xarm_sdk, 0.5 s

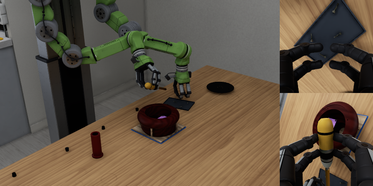R 479 74 183, 66 -25 -71, -73 -42 -54, 22, tips 18 -20 145, 18 18 145, -18 19 145, -18 -19 145. L 491 291 44, 0 0 -100, -86 50 0, 11, tips 19 13 130, 18 -13 131, -18 -14 130, -18 13 130. Base. Camera 1526 -1045 883, -64 64 -43, 72 69 -4
right.set_servo_cartesian([478.8, 74.0, 183.2, -142.7, -27.1, -79.6])
right.set_gripper_position(149)
right.move_thumb(18.1, -19.7, 145.2)
right.move_index(18.4, 18.4, 145.2)
right.move_middle(-18.4, 18.8, 145.1)
right.move_ring(-18.4, -19.2, 145.2)
left.set_servo_cartesian([490.7, 290.7, 43.8, -179.8, 0.0, -120.3])
left.set_gripper_position(73)
left.move_thumb(18.6, 13.4, 130.5)
left.move_index(18.4, -13.5, 130.7)
left.move_middle(-18.4, -13.6, 130.3)
left.move_ring(-18.4, 13.4, 130.4)
base.move(0.0, 0.0, 0.0)

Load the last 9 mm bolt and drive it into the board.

right.set_servo_cartesian([513.5, 66.9, 218.0, -136.8, -45.0, -73.3])
right.set_gripper_position(47)
right.move_thumb(18.0, 7.4, 131.3)
right.move_index(18.4, -20.5, 122.2)
right.move_middle(-19.4, -21.3, 121.0)
right.move_ring(-18.4, 21.8, 119.2)
left.set_servo_cartesian([490.7, 290.8, 43.7, -179.8, 0.0, -120.3])
left.set_gripper_position(74)
left.move_thumb(18.6, 13.3, 130.5)
left.move_index(18.4, -13.4, 130.6)
left.move_middle(-18.4, -13.3, 130.2)
left.move_ring(-18.4, 13.2, 130.4)
base.move(-0.1, -0.1, 0.0)
